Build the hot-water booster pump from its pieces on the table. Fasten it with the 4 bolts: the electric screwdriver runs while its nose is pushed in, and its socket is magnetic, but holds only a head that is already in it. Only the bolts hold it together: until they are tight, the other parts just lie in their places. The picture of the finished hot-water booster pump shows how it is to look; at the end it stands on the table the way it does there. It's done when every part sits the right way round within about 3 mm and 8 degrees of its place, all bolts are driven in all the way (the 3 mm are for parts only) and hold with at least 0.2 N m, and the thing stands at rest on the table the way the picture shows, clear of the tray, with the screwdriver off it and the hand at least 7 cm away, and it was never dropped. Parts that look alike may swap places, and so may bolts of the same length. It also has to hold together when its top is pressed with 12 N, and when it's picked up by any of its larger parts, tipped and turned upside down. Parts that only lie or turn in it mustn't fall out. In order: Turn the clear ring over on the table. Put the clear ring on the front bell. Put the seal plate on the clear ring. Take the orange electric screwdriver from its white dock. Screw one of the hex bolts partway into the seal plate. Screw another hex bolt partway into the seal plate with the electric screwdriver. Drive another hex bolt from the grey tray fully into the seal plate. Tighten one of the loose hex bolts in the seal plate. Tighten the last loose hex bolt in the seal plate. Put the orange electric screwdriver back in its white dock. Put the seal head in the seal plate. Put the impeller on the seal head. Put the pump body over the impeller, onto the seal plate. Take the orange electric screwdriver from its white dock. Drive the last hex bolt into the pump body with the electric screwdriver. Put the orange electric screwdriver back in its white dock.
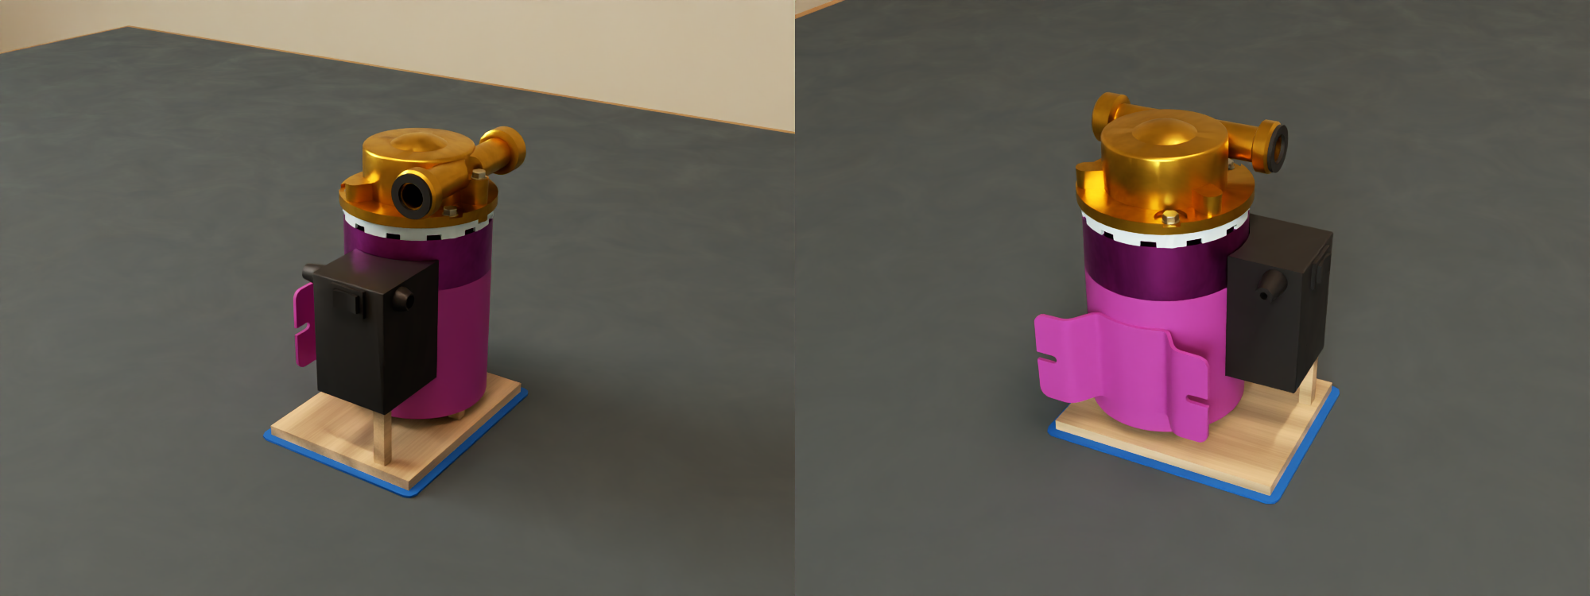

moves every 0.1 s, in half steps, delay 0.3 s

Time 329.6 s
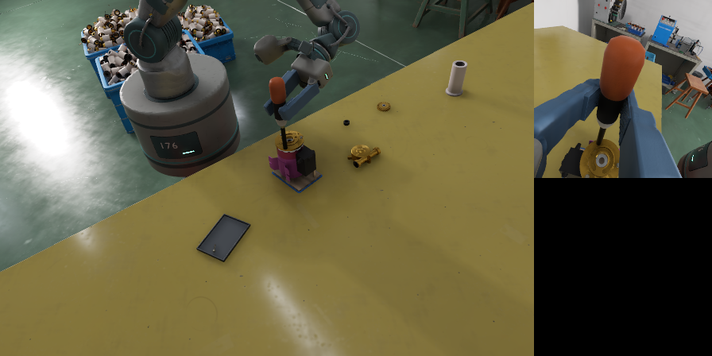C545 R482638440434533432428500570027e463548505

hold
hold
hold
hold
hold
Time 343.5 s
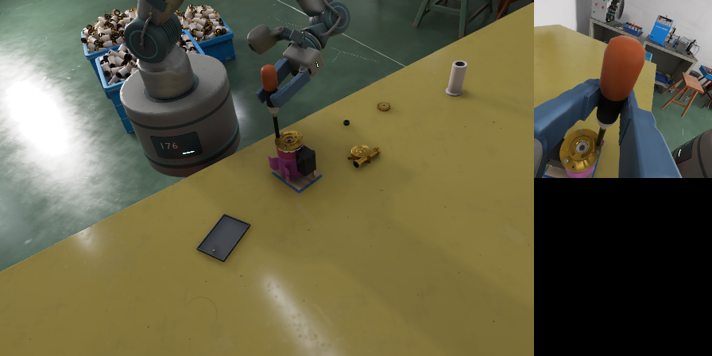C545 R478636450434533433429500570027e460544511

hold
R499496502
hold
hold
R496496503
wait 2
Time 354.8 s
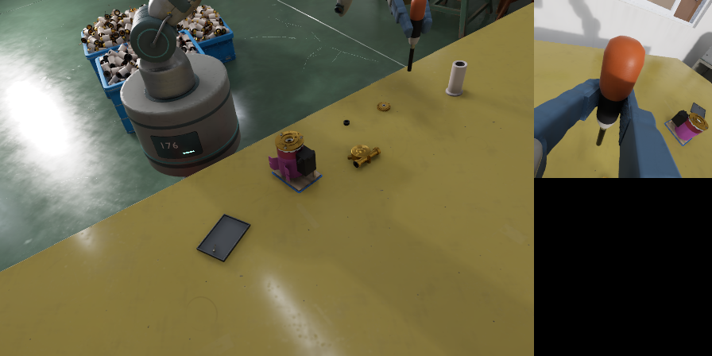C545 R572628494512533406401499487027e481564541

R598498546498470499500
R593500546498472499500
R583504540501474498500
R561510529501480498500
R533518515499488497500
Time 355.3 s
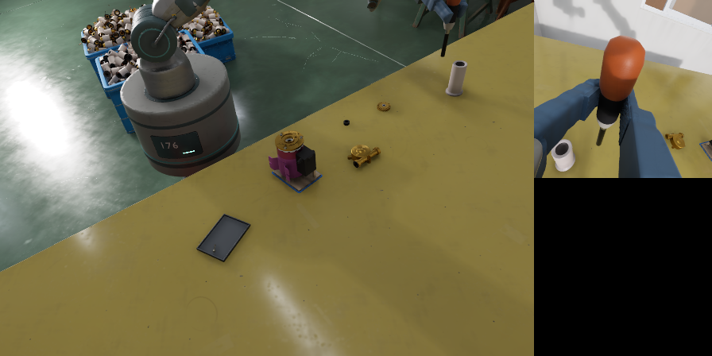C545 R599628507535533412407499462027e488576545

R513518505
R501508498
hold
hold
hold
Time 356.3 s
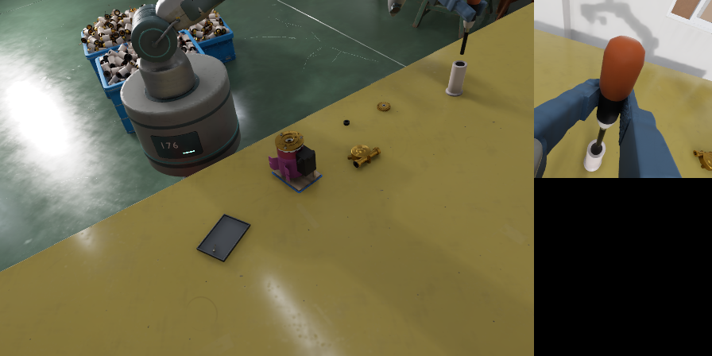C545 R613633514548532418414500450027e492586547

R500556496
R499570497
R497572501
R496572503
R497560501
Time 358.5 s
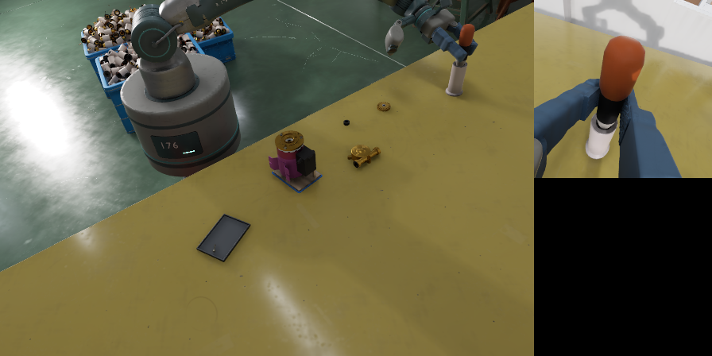C545 R613661513548533419414501449027e497600548

R496502500
hold
R496500498
R496496498
hold
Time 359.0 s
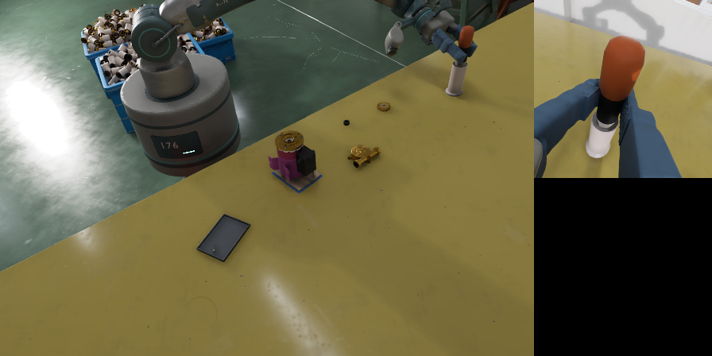C545 R613663513548533419414501449027e497601548

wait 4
R496496498500500500528
R495496497
hold
R496498498
hold
hold
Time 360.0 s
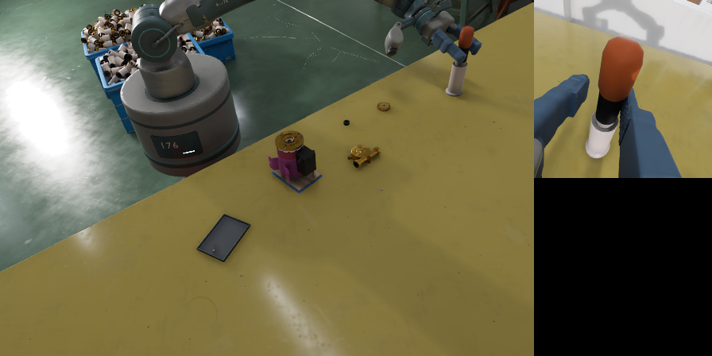C545 R613663513548533419414501449057e497600548

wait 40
R495498502
R487498511
R480496526
R468490544
R455490553500502500500
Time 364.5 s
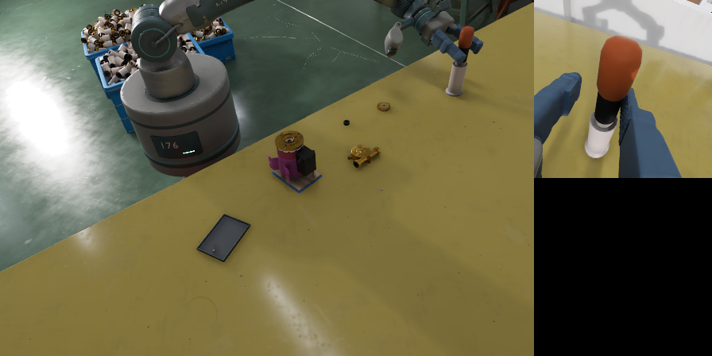C545 R613663513548533419414501449056e497600548

R431496530501510498500
R411508495503518499500
R402516468504522502500
R403518457504522502469
R405518453502524501500
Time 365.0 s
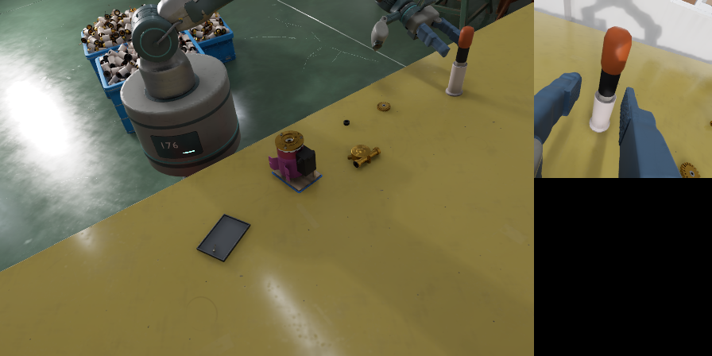C545 R602662523547533418413502451056e493592553

R404518455502524501500
R403520457504524502500
R404518455504524502500
R404520455502524501500
R405522458502522501500
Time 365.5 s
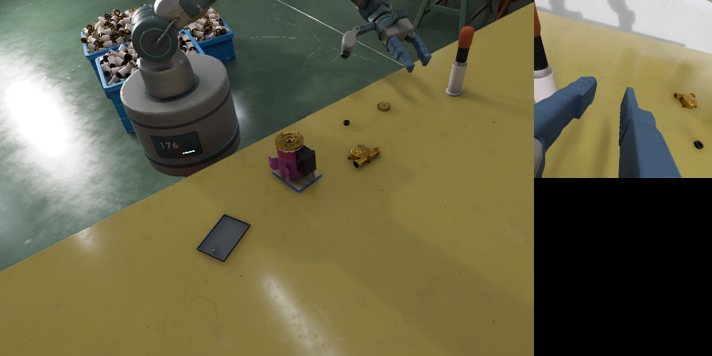C545 R577667513530535411405502468023e489581552

R402522459504522502500
R405518458504524502500
R405520458502524501500
R408524460502522501500
R417526464502520501500
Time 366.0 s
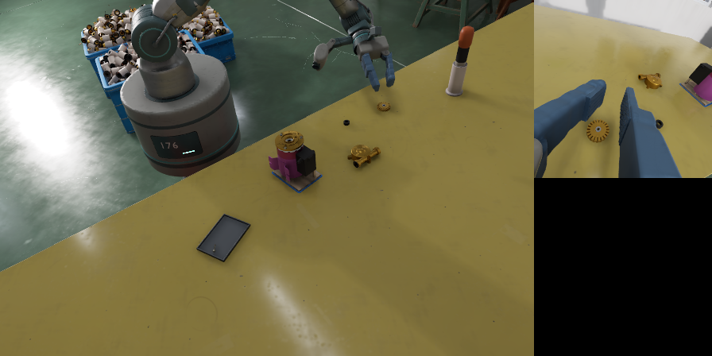C545 R552673502513537408401503487025e486574548

R431526472502518501500
R458528485502512501500
R483528494
R496516498
R498504499
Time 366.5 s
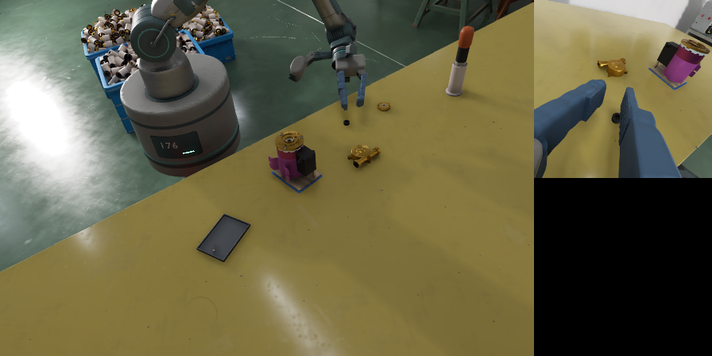C545 R530680493496539408400502505025e486572543

hold
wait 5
R497502501
R497514501
R497524501500502500500
R499526502
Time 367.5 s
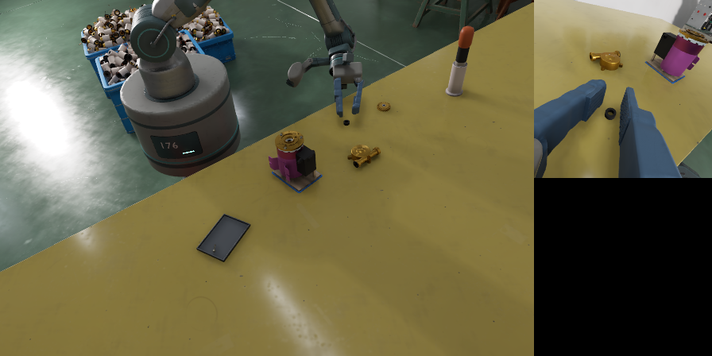C545 R528684492494539408400502507025e488575543

R499518502
R497508501
R498500499
hold
hold
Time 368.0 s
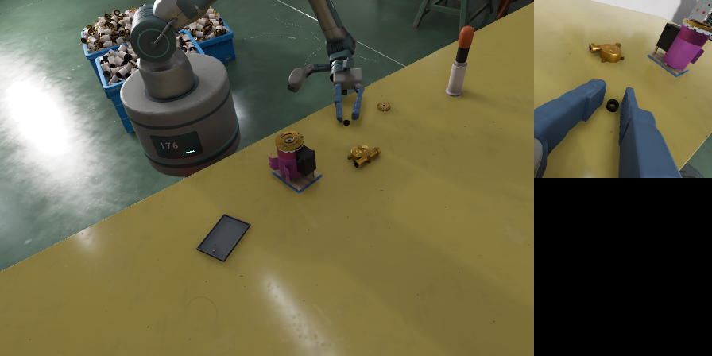C545 R528689492493539408400502508025e490580544

R497498501500500500489
hold
hold
hold
hold
hold
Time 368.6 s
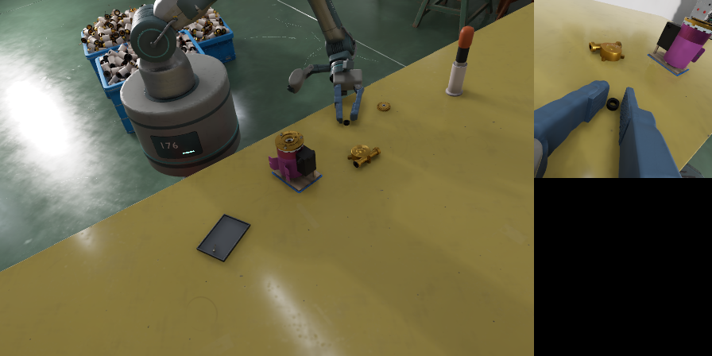C545 R528690492493539408400502508012e490580544

hold
hold
hold
hold
R498498499500500500511
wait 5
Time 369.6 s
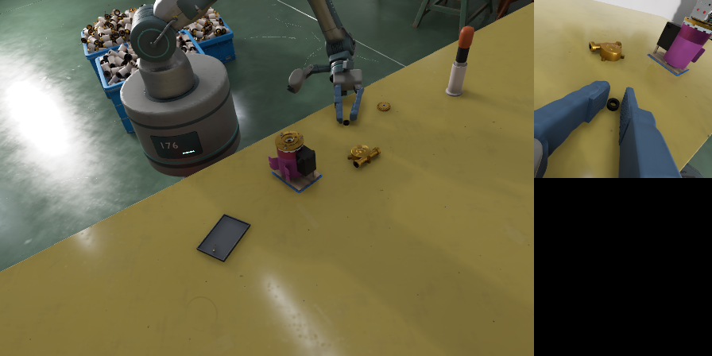C545 R528690492493539408400502508025e490580544

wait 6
R500488500
R500468500
R497456501
R497456501
R498472499
R498498499
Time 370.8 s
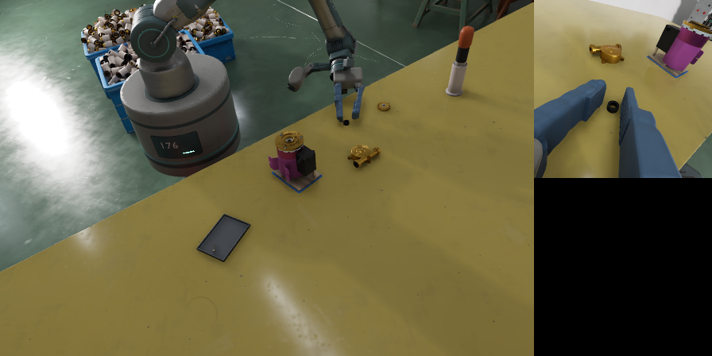C545 R528687492493539408400502508025e489578543

R498514499
hold
hold
hold
hold
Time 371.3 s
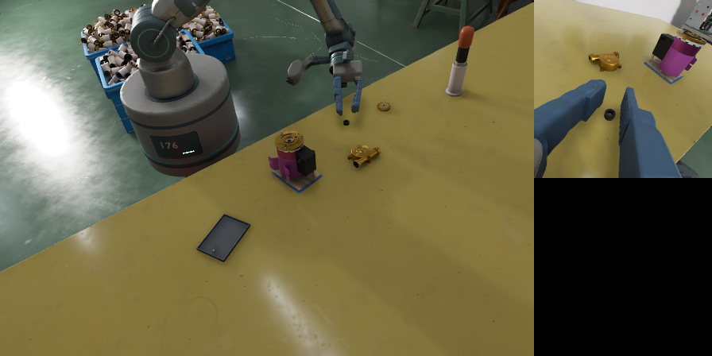C545 R528683492493539408400502508025e488575543

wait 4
R497508501
R497522501
R499528502
R500524500501498498500
R498516499
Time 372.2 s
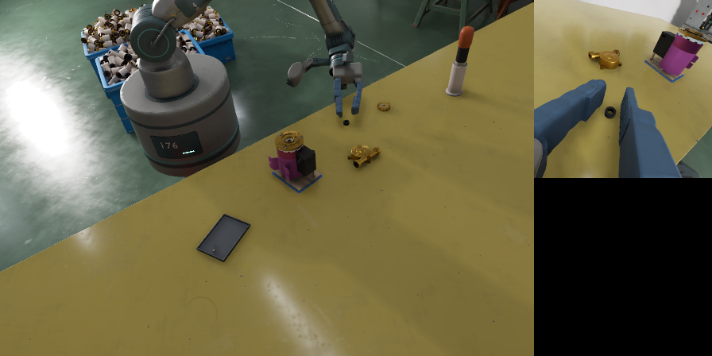C545 R528685492493539408400502508025e488575543

hold
hold
hold
hold
R497498501500500500489
hold
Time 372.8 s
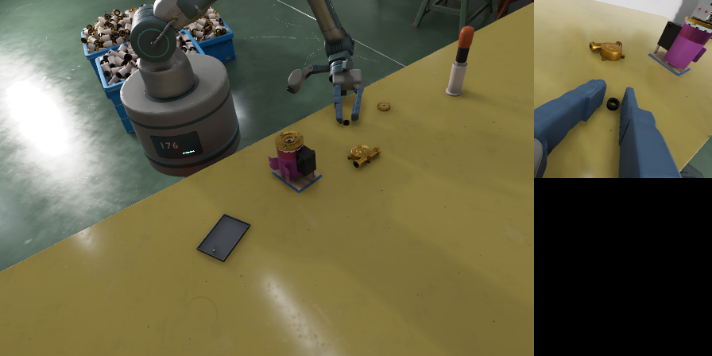C545 R528690492494539408400502507025e490579544

hold
hold
hold
hold
hold
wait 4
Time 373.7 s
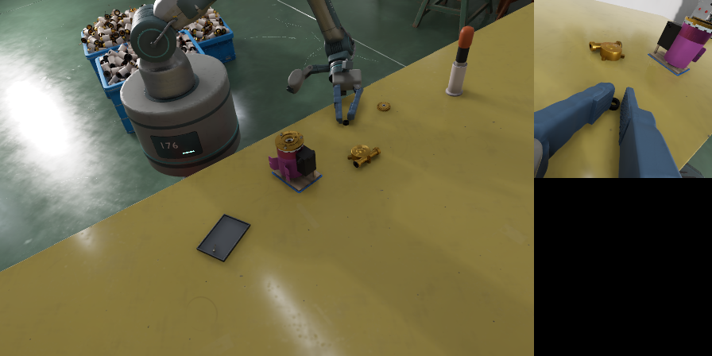C545 R528690492494539408400502507014e490579544

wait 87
R498498499500500500511
hold
hold
hold
hold
hold
hold
hold
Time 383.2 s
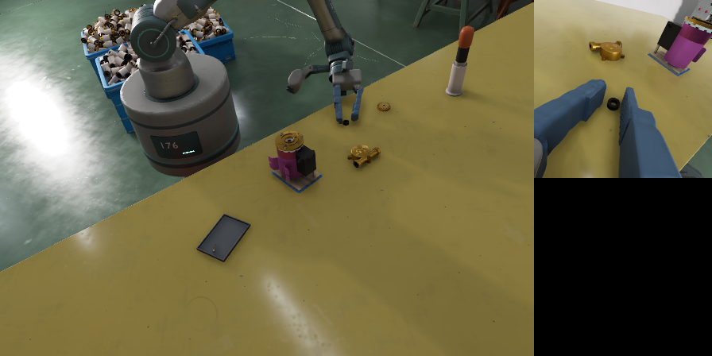C545 R528690492494539408400502507025e490579544

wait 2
R499496497
R498496495
R496496494
R496498495
R496500498
R498502499
R500502500
hold
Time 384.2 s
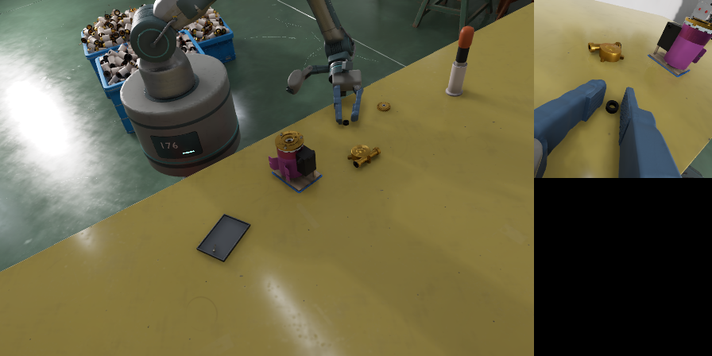C545 R528690491494539408400502507025e490579543

R497500501
R498498499
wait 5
R497498501500500500488
hold
hold
hold
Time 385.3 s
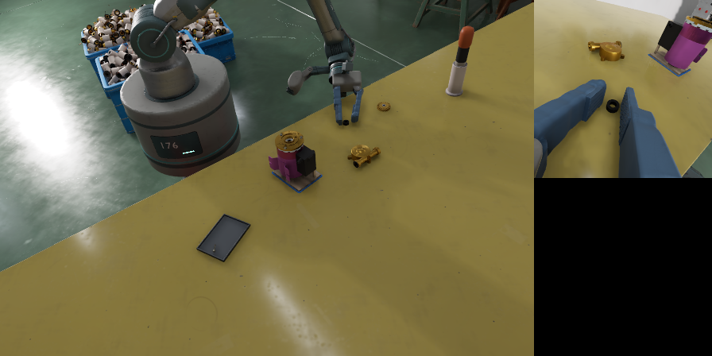C545 R528690491494539408400502507025e490580543

hold
R500498500500500500496
hold
hold
hold
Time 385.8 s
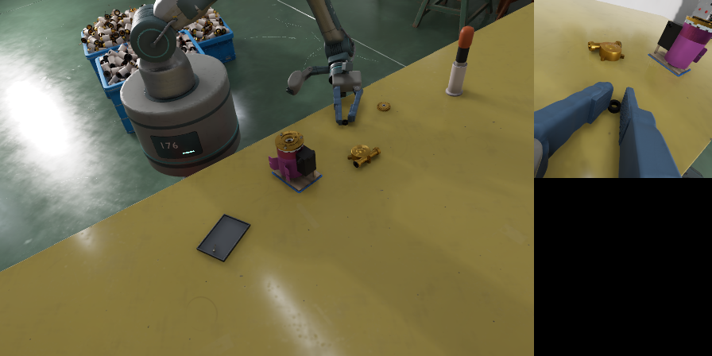C545 R528690491494539408400502507015e490580543

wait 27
R498494499
R495474497
R488450492501502498500
R471436474501506498500
R453434451500510500500
R443438437499510502500
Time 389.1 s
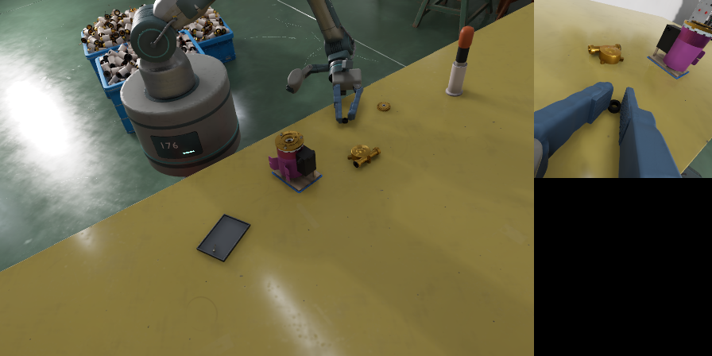C545 R527687491494539408400502507015e490578543

R440440433497510501500
R437442434498510499500
R435442433500512500500
R435442433499512502500
R436442436497510501500
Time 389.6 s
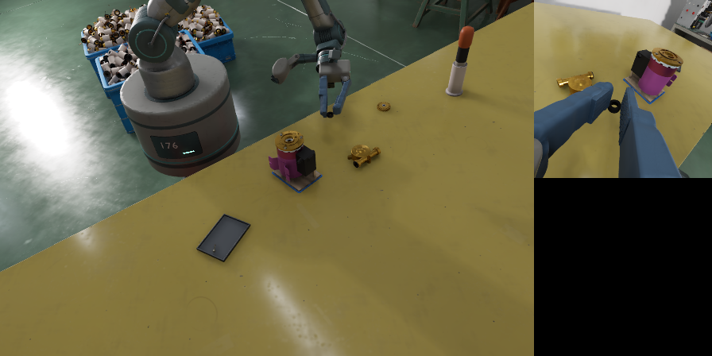C545 R514671476487540409401502515015e480562533

R436442436498510499500
R438442437498510499500
R443448439499510502500
R453458447499508502500
R467478458498506499500
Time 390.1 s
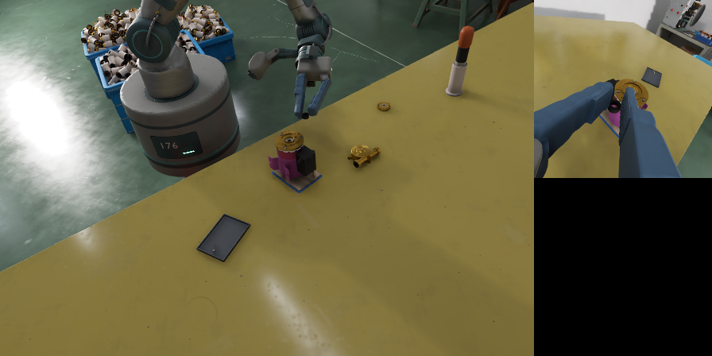C545 R498656458479540411403503524015e467548522

R480496469
R489504486
R496500498
hold
hold
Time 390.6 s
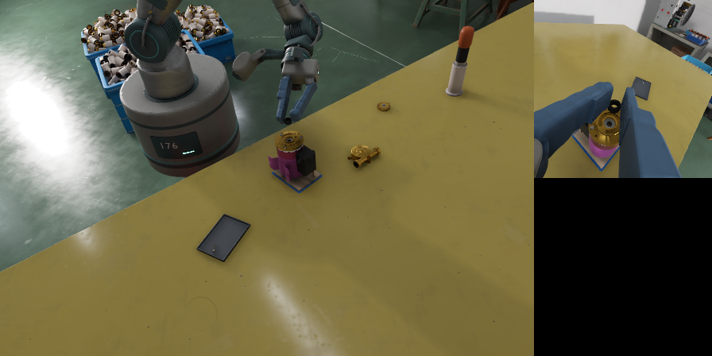C545 R489650446475540412404502528015e458542514

R497498501
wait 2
R497506501
R496522503496500498500
R496534503495500497500
R497536501495500497500
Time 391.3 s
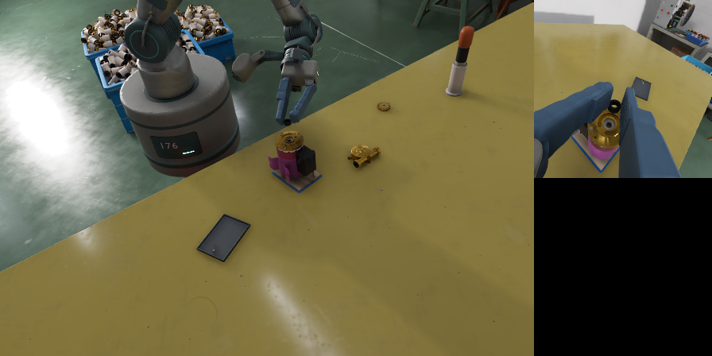C545 R488650446475540412404503528015e459542514

R497530501
R496522503
R496512503501500498500
hold
R499498502
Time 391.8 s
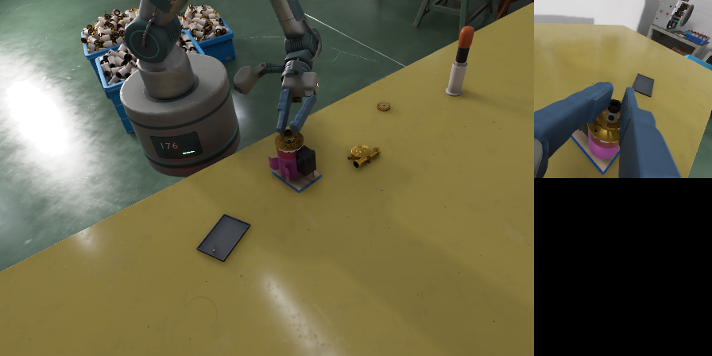C545 R488658446475537410404505529015e466548512

hold
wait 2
R496500503
R496502503498500499500
R499502502
R499500502
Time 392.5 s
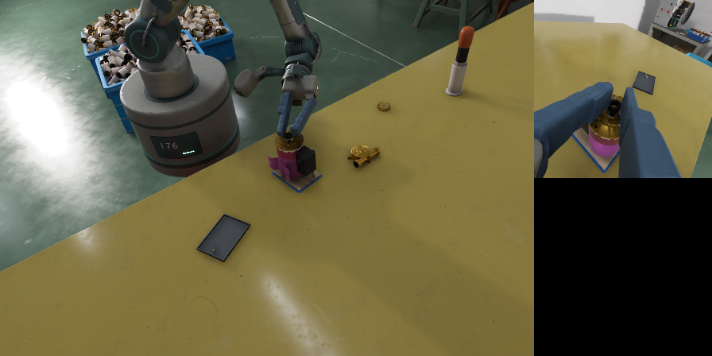C545 R488660446475538411404506529015e467549512

R497500501
R497500501
R499502502
hold
R497500501
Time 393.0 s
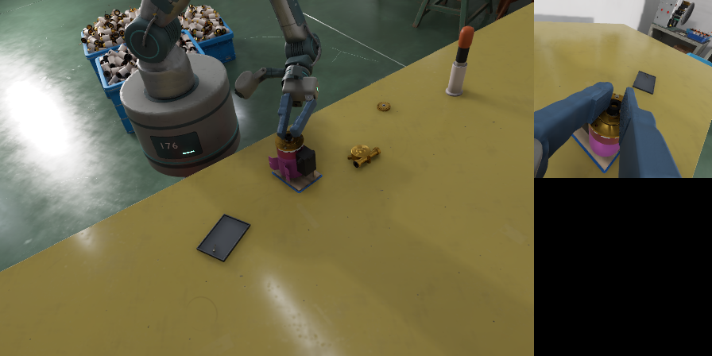C545 R488661446476537410404506529015e468550512

R497498501
hold
hold
hold
hold
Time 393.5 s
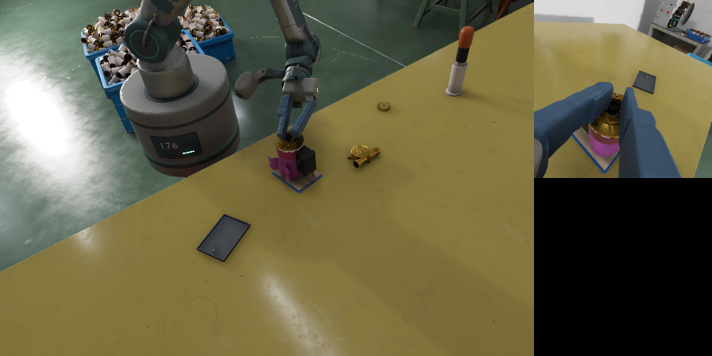C545 R488662446476537410404506529015e468550512

hold
R498498504500500500515
hold
hold
hold
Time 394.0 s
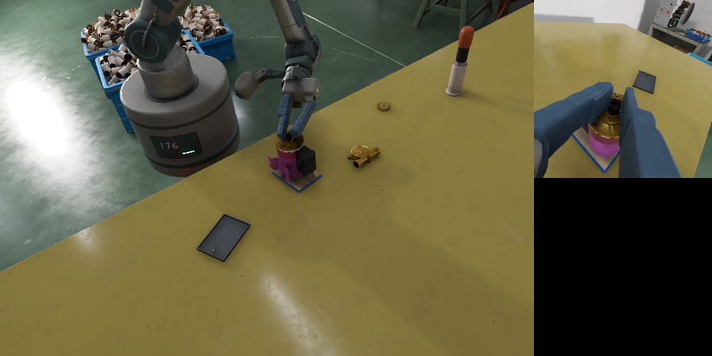C545 R488662446476537410404506529015e468550512

hold
hold
hold
hold
hold
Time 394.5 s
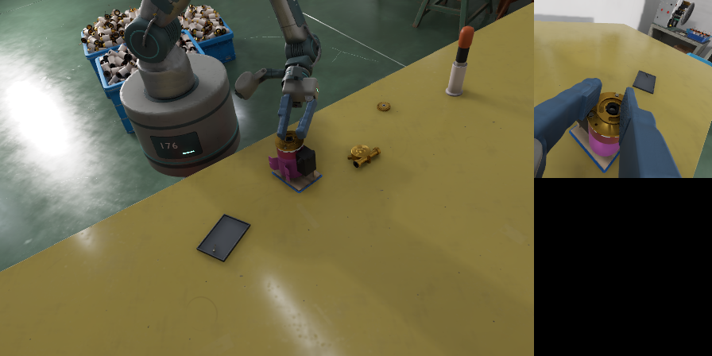C545 R488662446476537410404506529030e468550512

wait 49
R497492501500500500517
R496476503
R494464508500504496500
R489474526499518488500
R488490541499528484500
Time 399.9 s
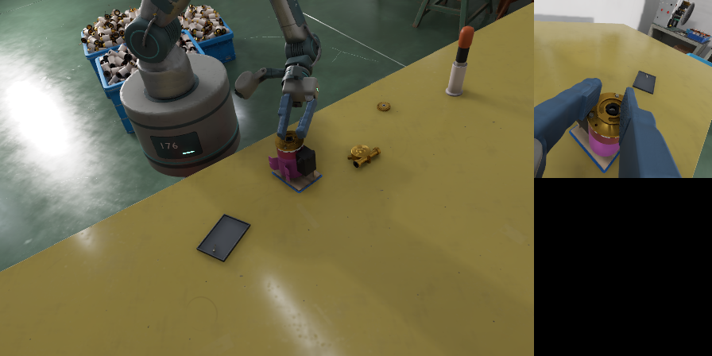C545 R488661446475537410404506529031e468550512

R491502549500534482500
R488506550500534482500
R489510553500534482500
R490510554498536481500
R498512553500536482500
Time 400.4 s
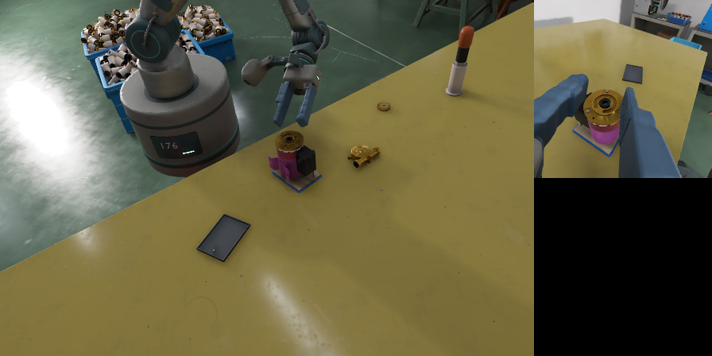C545 R486658455462541417414517548047e465547516

R503512551500536482500
R510514550500536482500
R516514548499536484500
R521514547501536485500
R525512544501536485500
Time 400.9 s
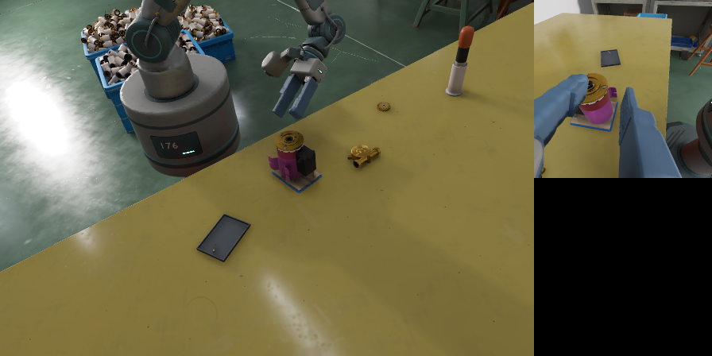C545 R485661468445548432438530572047e469550518

R528512541501536485500
R531514541501536485500
R532514539503536486500
R534514538503536486500
R534512538503536486500
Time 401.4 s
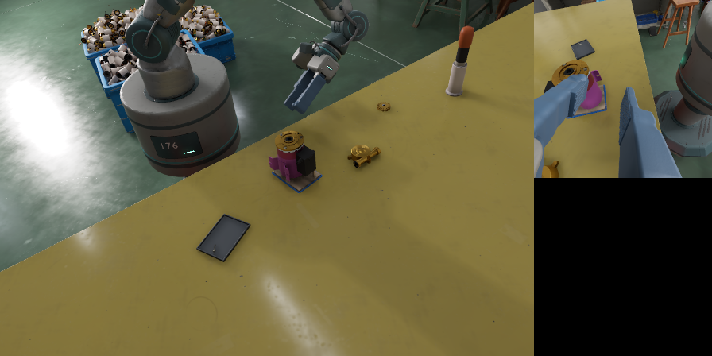C545 R492665480433557453470536588047e474555518

R537512537503536486500
R540512536505538487500
R542512537505538489500
R543512535505536489500
R543512534505536489500
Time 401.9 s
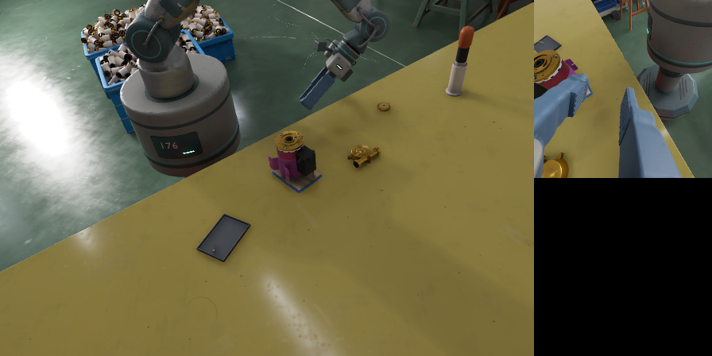C545 R503669490429567478505536593047e479561515

R546512533508538488500
R547512531508538488500
R548510529507538490500
R549510527509536491500
R553510525511536492500
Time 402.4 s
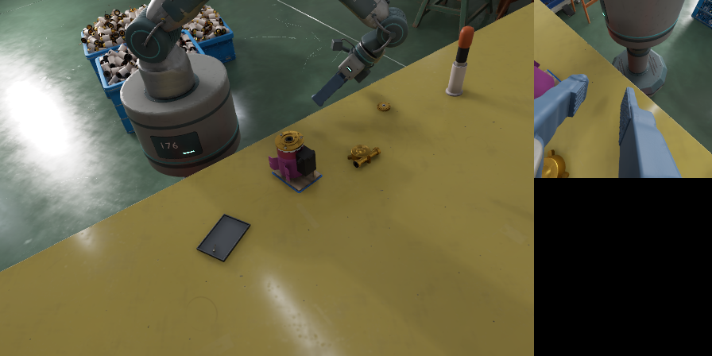C545 R515673499433574507541528587047e483568511

R553510523513536493500
R556510522514538491500
R557508520514538491500
R559506517515536492500
R560506515517534493500
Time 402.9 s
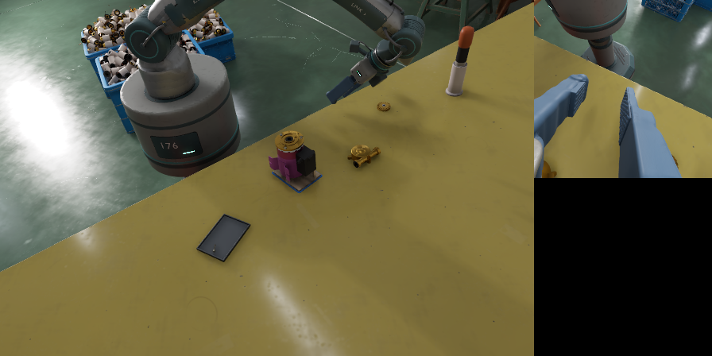C545 R530676506445576535569517570047e487575505

R561506513519534494500
R562506514519534494500
R562506514521534495500
R563508512521534495500
R563512512523534494500
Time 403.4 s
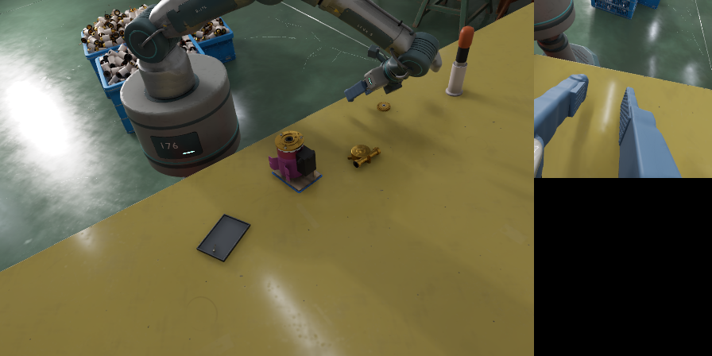C545 R547678510465571561589504546047e490585498

R555516510523528494500
R535522507515518497500
R515524506506510496500
R503514504
hold
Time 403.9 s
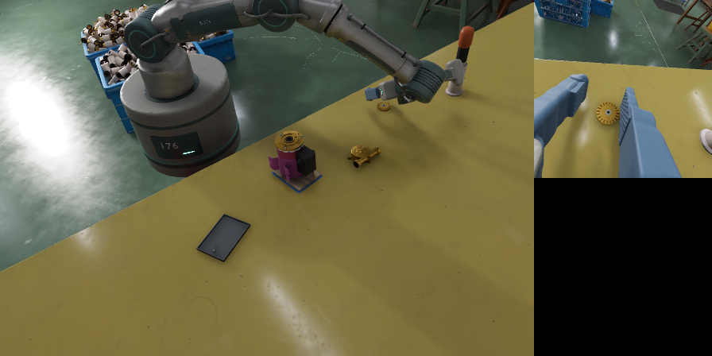C545 R563681513487558580598494520047e492598491

R497500501500500500500
R499498502
hold
hold
hold
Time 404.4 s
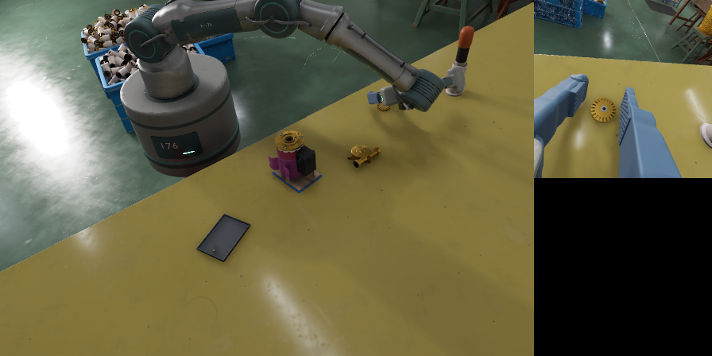C545 R564684513490557582598493517047e493602490

R497498501
hold
R497500501
R497504501
R497506501
R497506501
R499506502
R499506502
